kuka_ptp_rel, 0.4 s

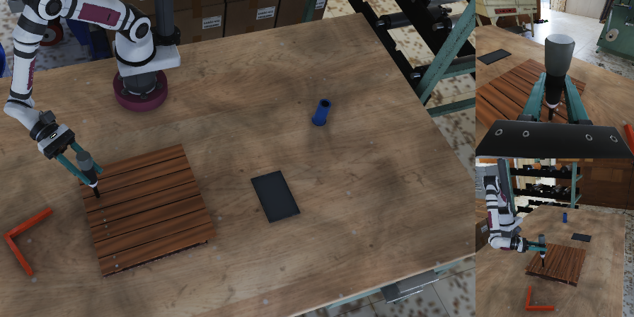R joints 60 41 113 52 91 -1, 377 -191 184, 80 53 -29, 55 -84 0, 29. Camera 1003 -117 1210, -47 24 -85, 32 94 8

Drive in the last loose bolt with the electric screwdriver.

PTP_REL {A1 0.65, A2 0.30, A3 0.61, A4 -0.18, A5 0.09, A6 -1.08}
GRIP(0.2)
